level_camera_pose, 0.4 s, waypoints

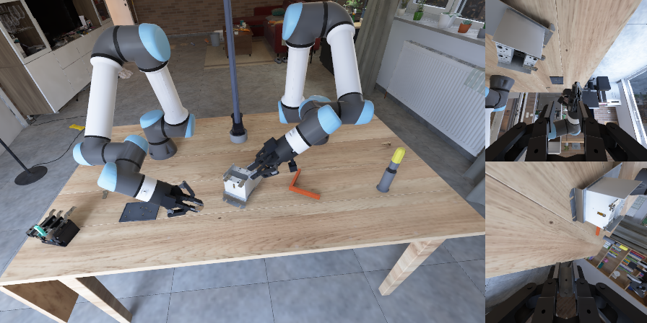R -200 619 508, 77 63 9, 50 -69 52, 16. L 10 519 565, -78 62 -6, 8 1 -100, 35. Camera 760, -4 65 76, 100 6 0
R450655377577563509550431552016 L503630391422562494508501400035

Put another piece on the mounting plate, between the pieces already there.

R470649384578562507524460589000 L502630391422562494508501400035
